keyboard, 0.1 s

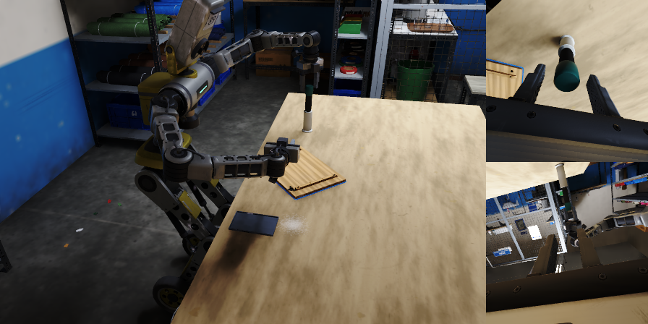R 127 690 1287, 26 14 96, -96 0 26, 30. L 267 674 1768, 0 100 0, 87 0 50, 62. Base. Camera 888, -2 51 86, 100 4 0

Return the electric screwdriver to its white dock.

L> a1 r12 s1
